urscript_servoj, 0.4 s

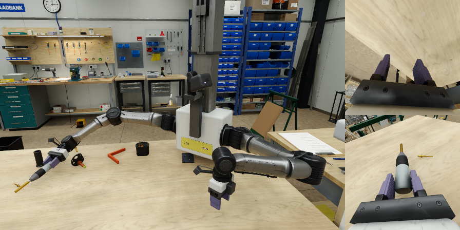R joints 108 67 -143 56 -149 -35 72, 632 -654 68, 90 28 -32, 30 -95 0, 37. L joints 101 60 -88 116 -80 98 -43, 450 290 142, 0 0 -100, -99 17 0, 56. Torso joints 124. Base. Camera 1063 489 689, -79 -53 -32, -56 83 -1
servoj([1.8848, 1.1687, -2.5030, 0.9817, -2.5977, -0.6195, 1.2639]) # right
rq_move(154) # right
servoj([1.7650, 1.0482, -1.5373, 2.0304, -1.3926, 1.7078, -0.7470]) # left
rq_move(104) # left
set_torso([0.124])
set_base([0.000, 0.000, 0.0000])

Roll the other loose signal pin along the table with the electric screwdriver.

servoj([2.0390, 1.2683, -2.5476, 1.1927, -2.6773, -0.4968, 1.2558]) # right
rq_move(255) # right
servoj([1.7650, 1.0458, -1.5373, 2.0270, -1.3935, 1.7078, -0.7480]) # left
set_base([0.000, 0.000, 0.0003])
